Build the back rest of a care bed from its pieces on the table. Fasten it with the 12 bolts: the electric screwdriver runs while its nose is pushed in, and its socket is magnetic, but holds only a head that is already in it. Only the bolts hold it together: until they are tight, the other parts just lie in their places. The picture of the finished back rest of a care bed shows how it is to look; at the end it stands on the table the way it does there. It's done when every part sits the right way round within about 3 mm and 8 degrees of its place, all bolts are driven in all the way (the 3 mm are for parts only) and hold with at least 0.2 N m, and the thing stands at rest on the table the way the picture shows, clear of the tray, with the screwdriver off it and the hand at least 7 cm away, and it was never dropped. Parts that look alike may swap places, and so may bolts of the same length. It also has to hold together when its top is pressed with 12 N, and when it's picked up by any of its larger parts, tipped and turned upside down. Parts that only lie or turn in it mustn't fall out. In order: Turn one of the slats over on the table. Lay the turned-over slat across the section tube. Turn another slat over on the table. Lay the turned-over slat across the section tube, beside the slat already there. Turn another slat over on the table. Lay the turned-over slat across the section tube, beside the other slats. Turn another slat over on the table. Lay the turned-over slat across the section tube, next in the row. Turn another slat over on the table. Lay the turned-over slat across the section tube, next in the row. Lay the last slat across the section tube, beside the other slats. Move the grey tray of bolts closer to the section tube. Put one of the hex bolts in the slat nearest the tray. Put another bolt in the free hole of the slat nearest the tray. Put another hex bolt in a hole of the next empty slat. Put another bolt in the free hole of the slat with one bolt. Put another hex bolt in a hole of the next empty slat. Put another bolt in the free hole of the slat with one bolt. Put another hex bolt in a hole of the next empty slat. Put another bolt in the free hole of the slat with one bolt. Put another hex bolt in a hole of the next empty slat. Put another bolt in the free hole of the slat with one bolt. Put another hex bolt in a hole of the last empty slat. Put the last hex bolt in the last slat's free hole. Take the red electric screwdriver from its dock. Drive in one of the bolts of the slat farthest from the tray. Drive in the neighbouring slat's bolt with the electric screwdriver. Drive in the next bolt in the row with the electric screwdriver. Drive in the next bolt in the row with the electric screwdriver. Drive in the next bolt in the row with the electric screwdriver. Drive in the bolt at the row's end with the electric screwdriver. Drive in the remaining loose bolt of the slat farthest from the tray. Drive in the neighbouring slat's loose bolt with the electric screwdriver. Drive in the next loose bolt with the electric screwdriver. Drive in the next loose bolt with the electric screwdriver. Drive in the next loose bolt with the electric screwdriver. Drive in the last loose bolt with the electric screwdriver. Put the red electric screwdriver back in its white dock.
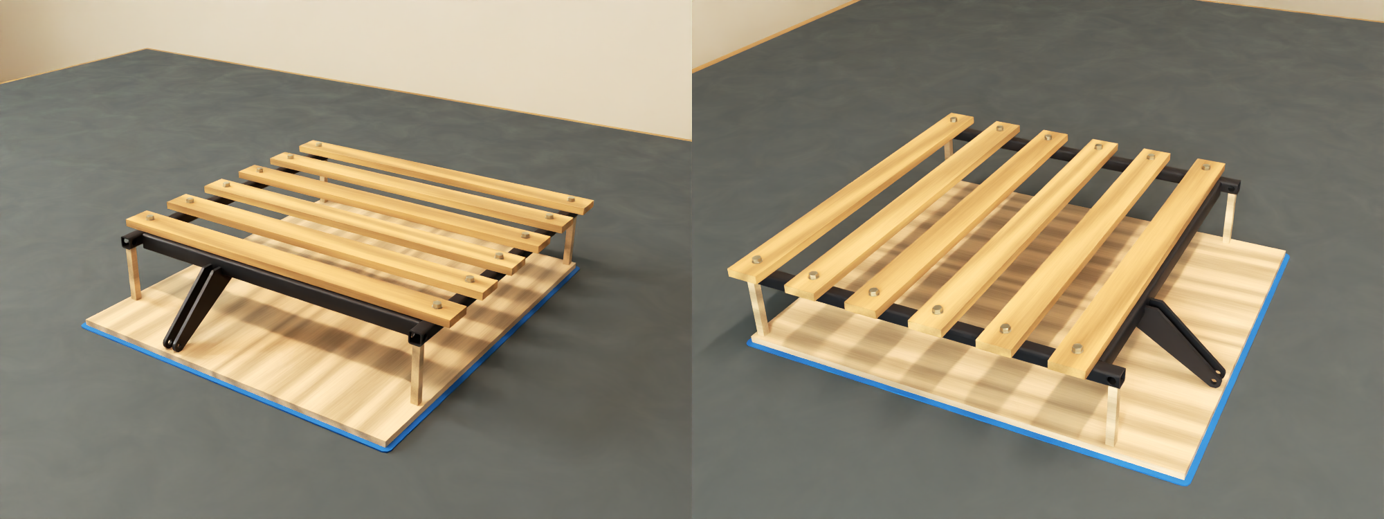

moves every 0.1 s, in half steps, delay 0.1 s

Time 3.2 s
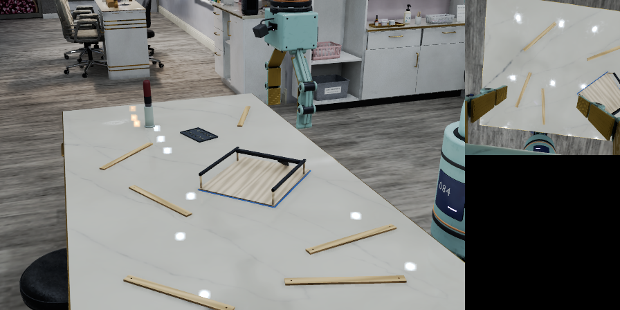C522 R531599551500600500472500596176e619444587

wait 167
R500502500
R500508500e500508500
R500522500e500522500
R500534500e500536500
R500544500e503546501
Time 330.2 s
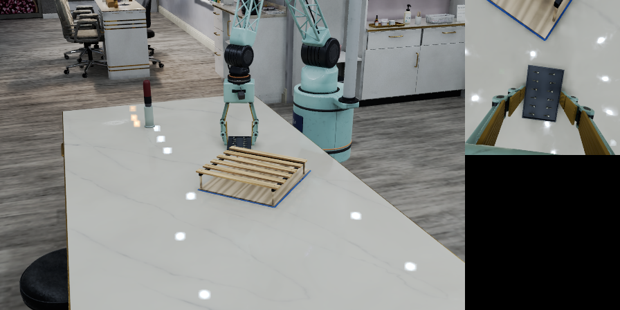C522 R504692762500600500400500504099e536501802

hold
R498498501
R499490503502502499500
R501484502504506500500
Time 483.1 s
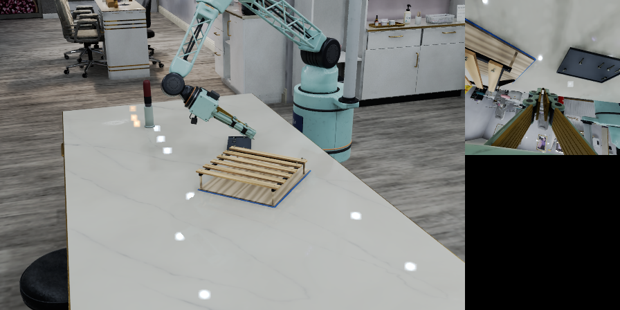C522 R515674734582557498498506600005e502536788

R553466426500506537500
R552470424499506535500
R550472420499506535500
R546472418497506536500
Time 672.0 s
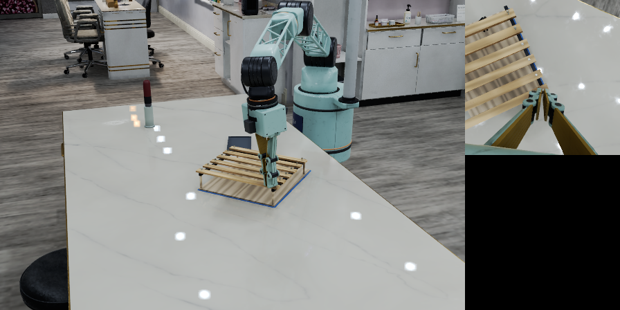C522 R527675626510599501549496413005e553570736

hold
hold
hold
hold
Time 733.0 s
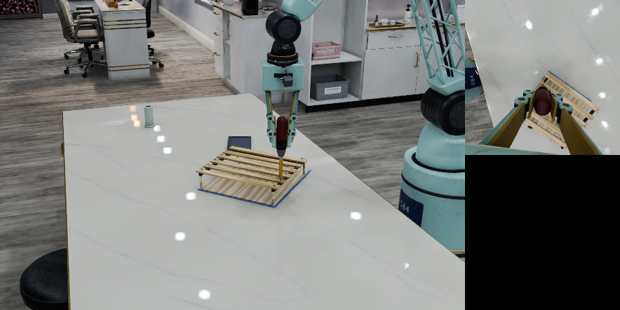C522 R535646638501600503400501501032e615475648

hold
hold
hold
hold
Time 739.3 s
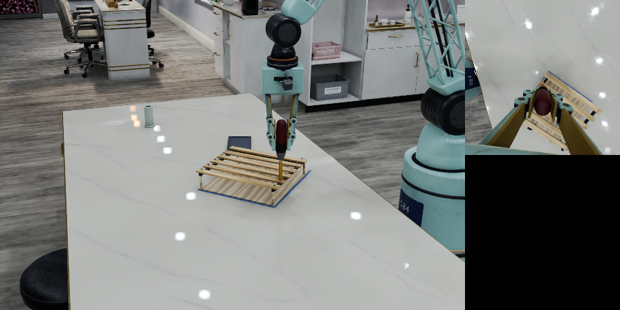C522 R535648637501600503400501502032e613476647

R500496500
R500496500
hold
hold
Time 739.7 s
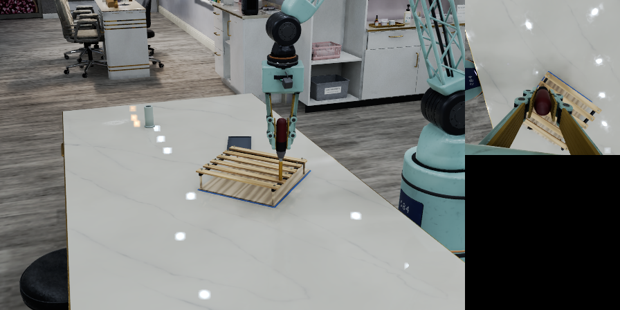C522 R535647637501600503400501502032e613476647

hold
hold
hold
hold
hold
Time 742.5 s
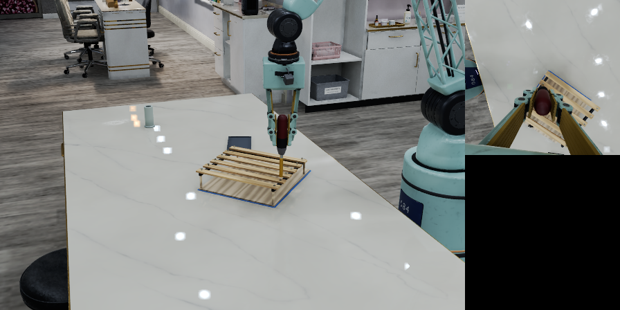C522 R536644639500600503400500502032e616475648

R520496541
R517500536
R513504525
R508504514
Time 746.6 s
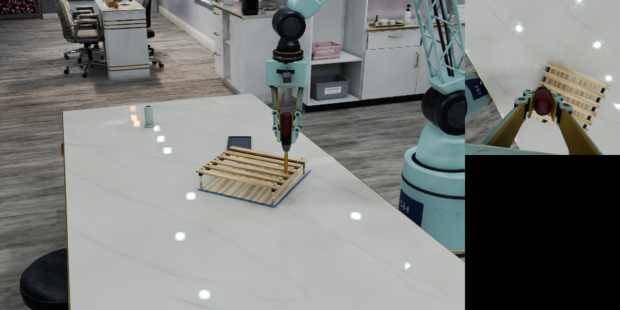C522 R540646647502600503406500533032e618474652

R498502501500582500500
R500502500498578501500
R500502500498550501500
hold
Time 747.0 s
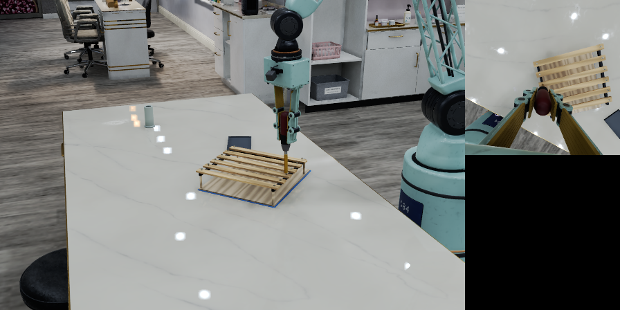C522 R540646648503600501440501580032e618474652

R500502500500502500500
hold
hold
hold
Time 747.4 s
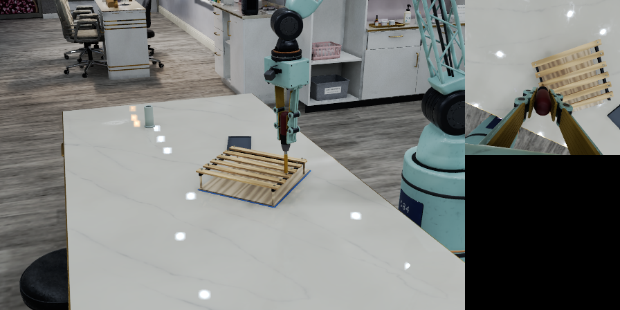C522 R540646648503600501442501582032e618474652

hold
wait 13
R500500500
R503496501500498500500
R503496501500476500500
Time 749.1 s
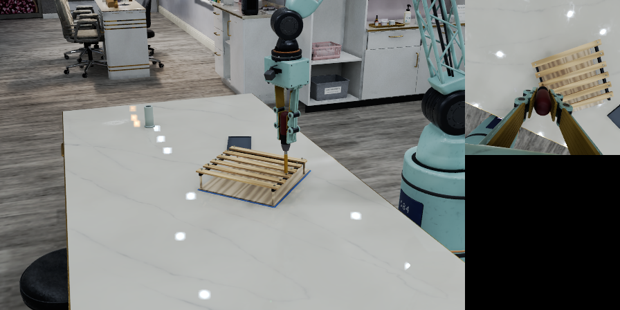C522 R540646648503600501442501582032e618474652

R500496500500452500500
R499498498500442500500
R500498500500444500500
R500500500500464500500
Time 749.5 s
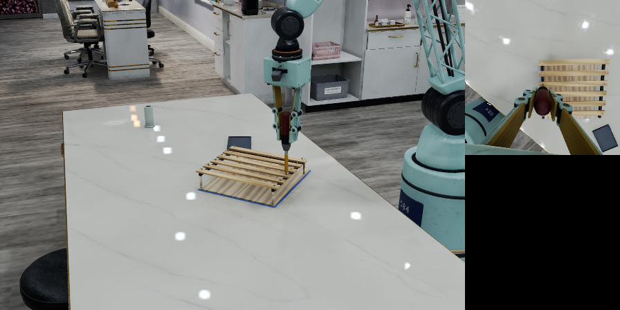C522 R540645647503600502417501556032e618474652

hold
R500502500
R500502500500498500500
R501502502500476500500
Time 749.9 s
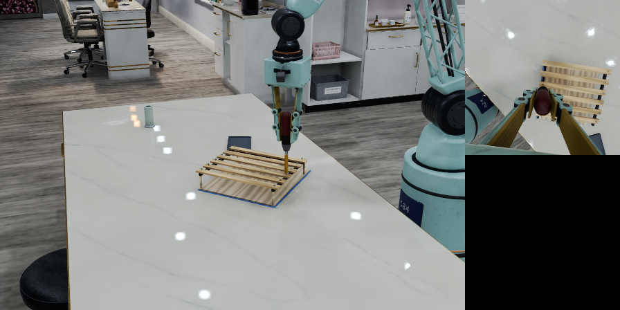C522 R540646648502600503412501547032e618474652

R501502502500452500500
R503502501500442500500
R502502499500444500500
R502502499500464500500
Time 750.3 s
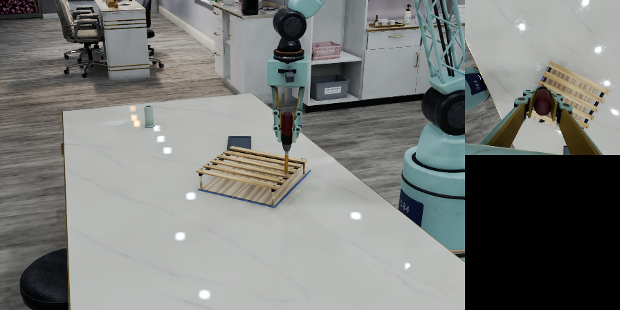C522 R541646648501600503401500513032e619474652

R500502500500486500500
hold
hold
hold
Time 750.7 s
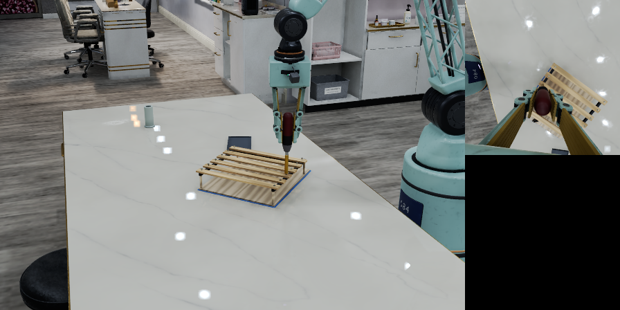C522 R541646648500600503400500502032e619474652

hold
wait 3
R500498500502500499500
hold
hold
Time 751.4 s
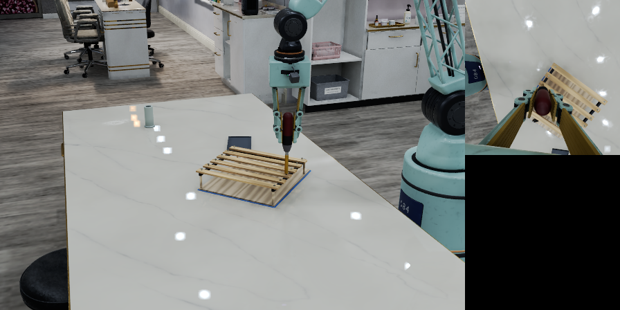C522 R541646648500600503400500502032e619474652

hold
hold
hold
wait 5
R500500500
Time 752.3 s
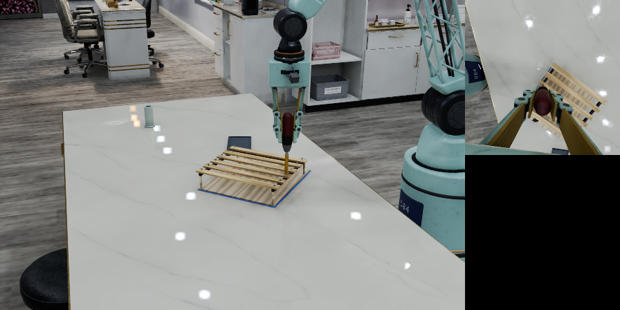C522 R541646648501600503400500502032e619474652

R499502498
R499504498
R500508500
R500510500
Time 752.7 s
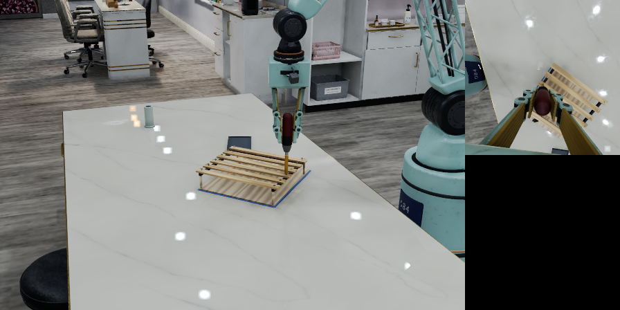C522 R540646647501600504400501502032e619474652

R500508500
hold
R500506500
hold
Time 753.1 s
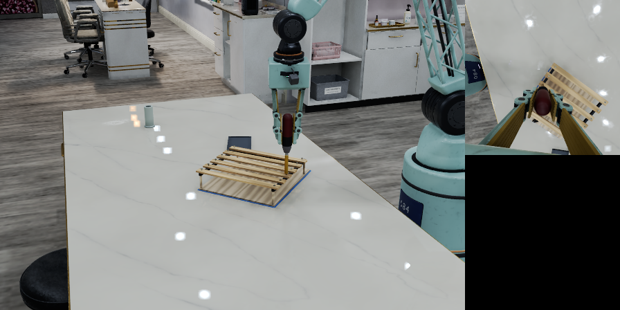C522 R540647647501600504400501502032e618474652

R498508501
hold
R500508500
hold
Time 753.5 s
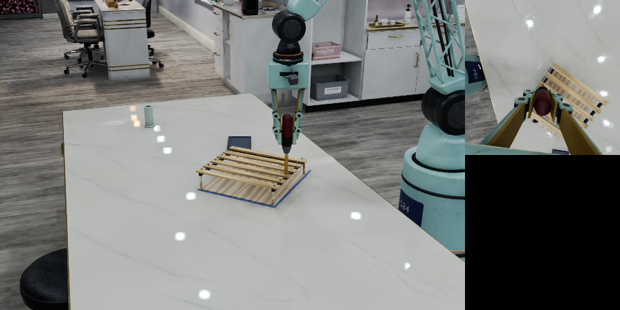C522 R540647647501600503400501502032e617474652

hold
hold
hold
hold
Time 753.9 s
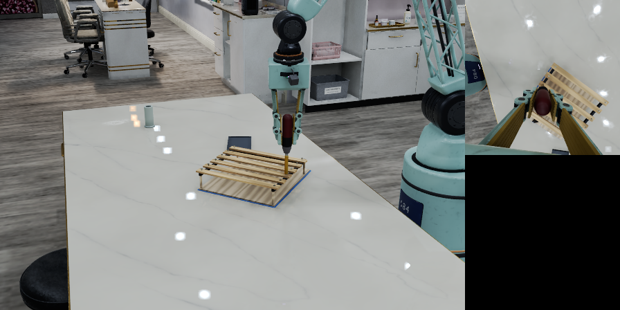C522 R540647647501600504400501502032e617474652

hold
hold
hold
hold
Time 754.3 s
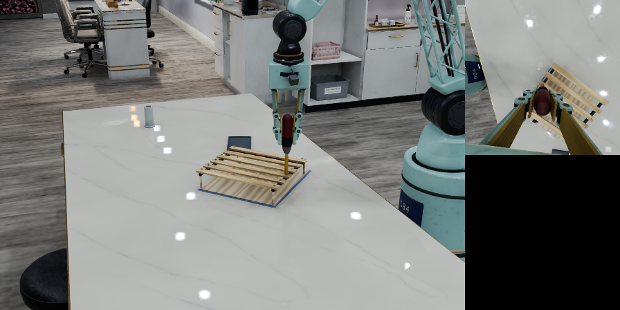C522 R540647647501600504400501502032e617474652

hold
hold
hold
hold
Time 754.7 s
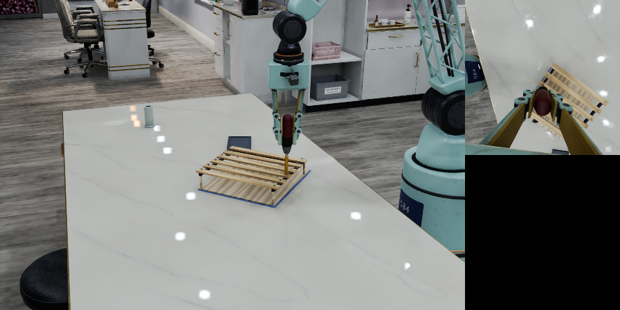C522 R540647647501600504400501502032e617474652

hold
hold
R498504501
hold
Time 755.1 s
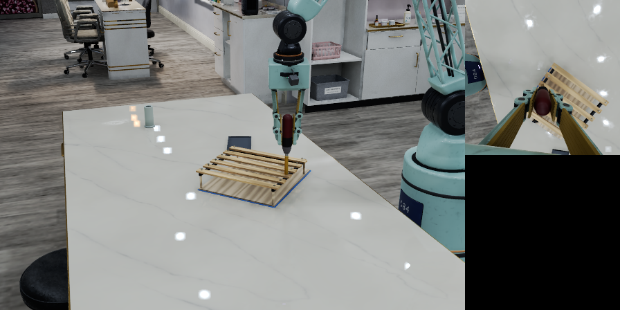C522 R540648647501600504400501502032e617474652

hold
R500506500
R500508500
hold
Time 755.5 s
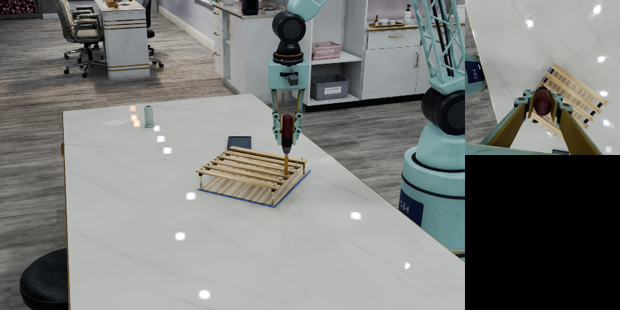C522 R540648647501600503400501502032e617474652

hold
hold
hold
hold
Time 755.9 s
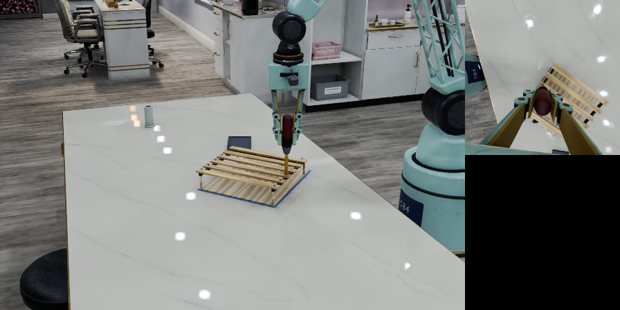C522 R540648647501600504400501502032e617474652

hold
hold
R497506499
R499506498
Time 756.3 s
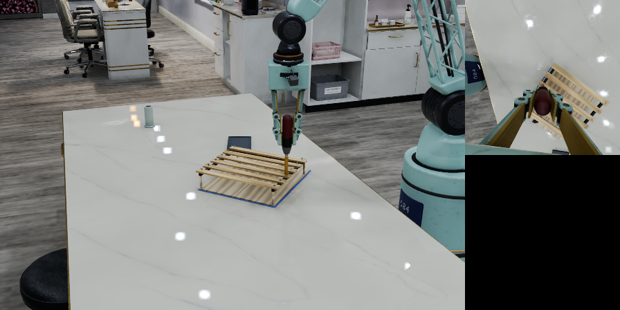C522 R540648647501600503400501502032e617474652

hold
hold
hold
R498506501
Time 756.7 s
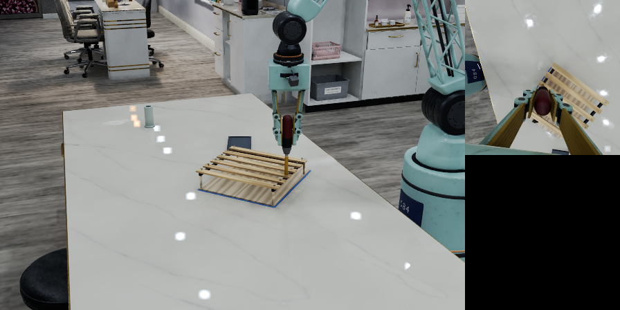C522 R540648647501600504400501502032e617474651

hold
R500508500
hold
hold
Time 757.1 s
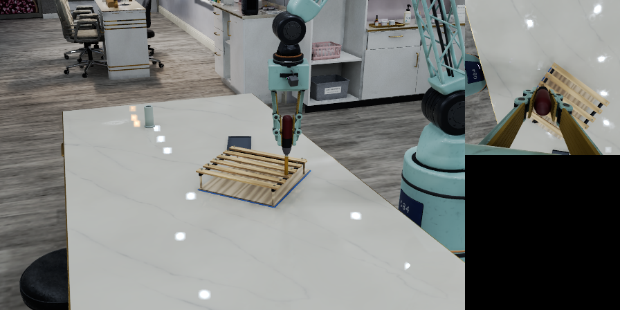C522 R540648647501600504400501502032e616474652

hold
hold
R500504500
R502500499
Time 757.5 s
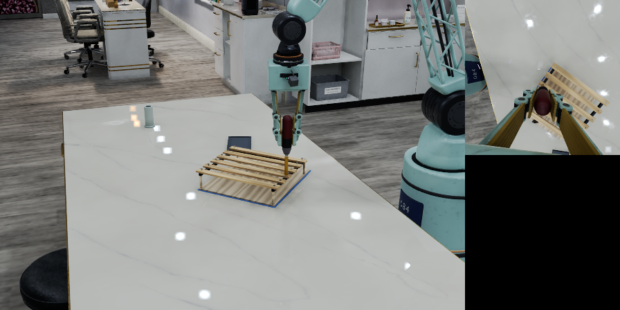C522 R540648647501600504400501502032e616475651

R502498499
R502498499
R500498500
hold
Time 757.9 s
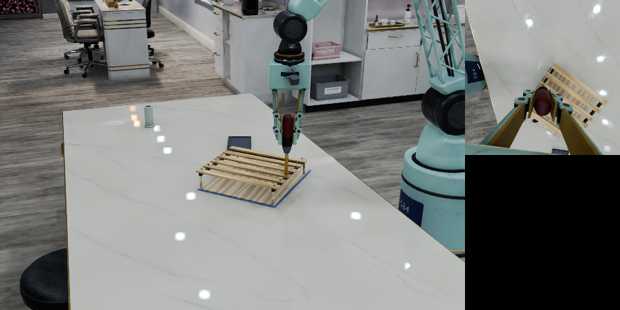C522 R541647647500600504400500502032e618474651

hold
hold
hold
hold
hold
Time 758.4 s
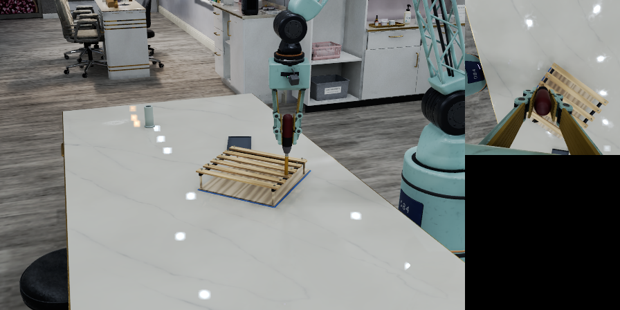C522 R541647647501600504400500502032e618474652

hold
hold
hold
hold
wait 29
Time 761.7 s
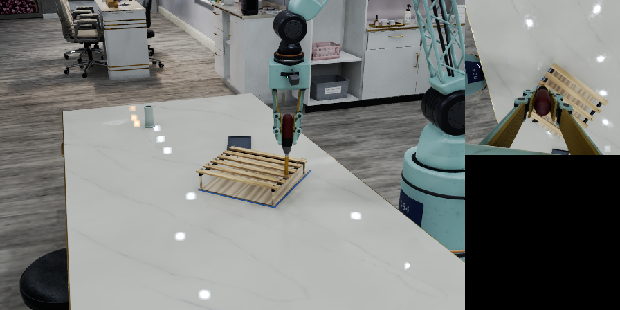C522 R541647647501600504400500502032e618474652

hold
hold
hold
hold
hold
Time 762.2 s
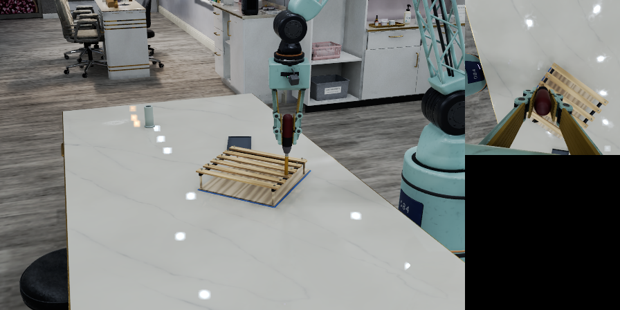C522 R541647647501600504400500502032e618474652

hold
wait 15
R500498500
R498494501
R500488504
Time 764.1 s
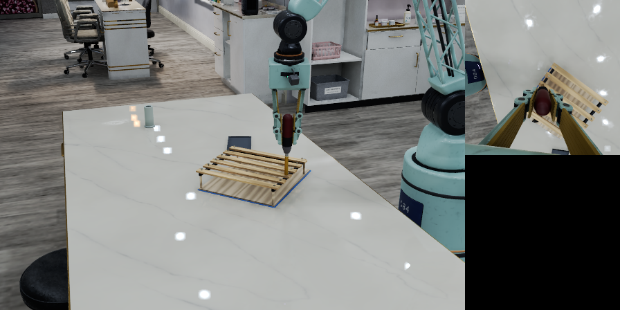C522 R541647647501600504400501502032e618474652

R503480510
R510476518
R517482532
R522492545
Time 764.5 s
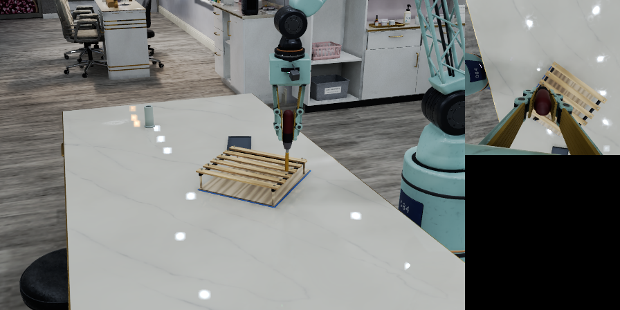C522 R541644649500600503400500502032e621473653

R519500540
R514506526
R508506511
R502504504
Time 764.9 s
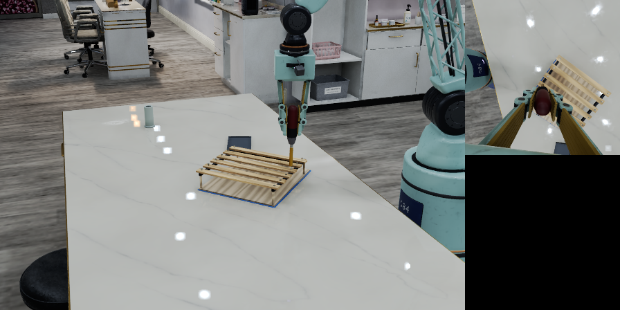C522 R546644657500600502400500502032e625472656

hold
R499500498
hold
hold
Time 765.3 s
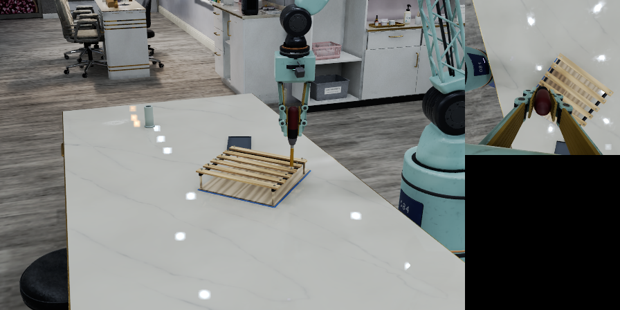C522 R546644658501600504400501502032e624472656

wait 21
R499500498
R498500496
R498502496
R501504497
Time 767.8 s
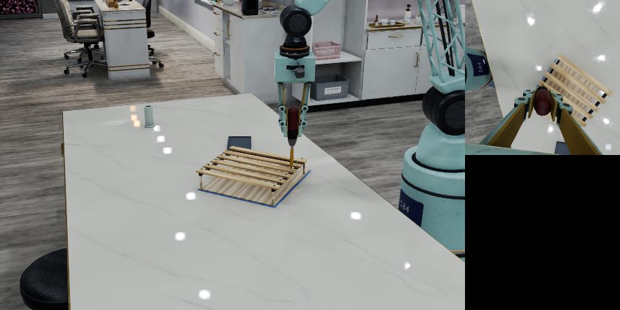C522 R546645657501600504400501502032e624472656

R502504499498500501500
hold
R501500502
R502500504500504500500
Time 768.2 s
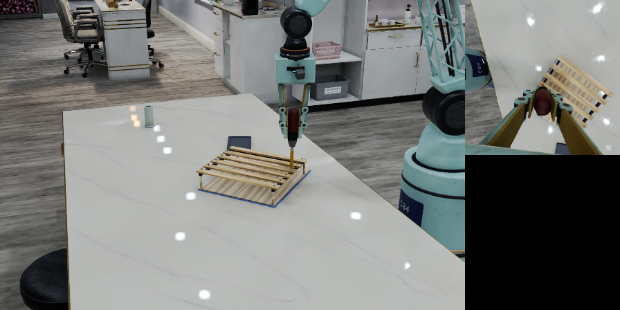C522 R546646657500600503400500502032e623472656

R502500504500532500500
R501498502500564500500
R500498500500576500500
R500500500499578498500
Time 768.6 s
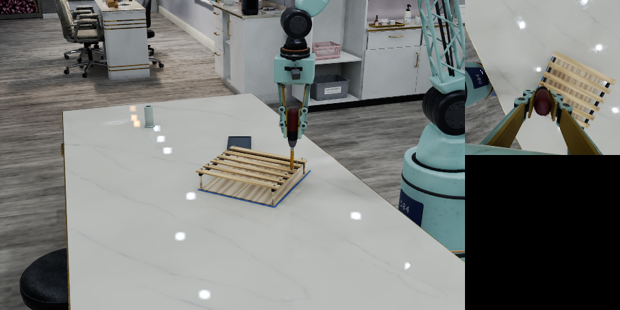C522 R546646658501600503404500527032e623472656

R500500500499580498500
R500500500500576500500
R502500499500548500500
hold
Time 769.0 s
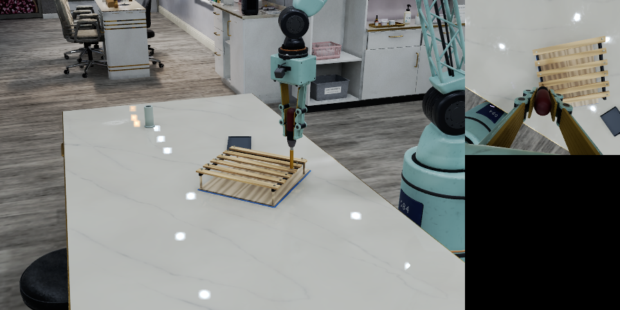C522 R546646658503600502436500577032e622473656

R500498500499502498500
hold
hold
hold
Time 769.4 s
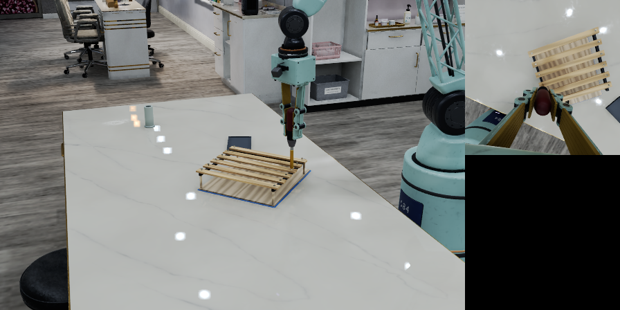C522 R546646658503600501442501582032e622473656

hold
hold
R500500500500500500500
hold
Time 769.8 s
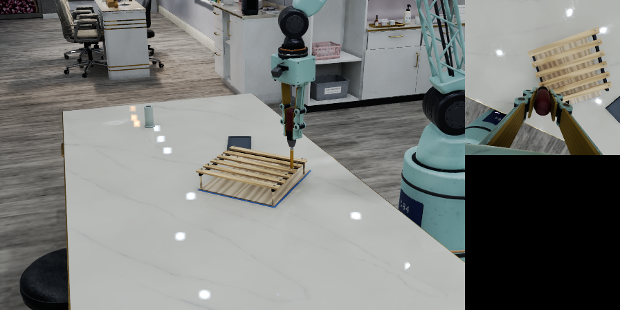C522 R546646658503600501442501582032e622473656

hold
hold
hold
hold
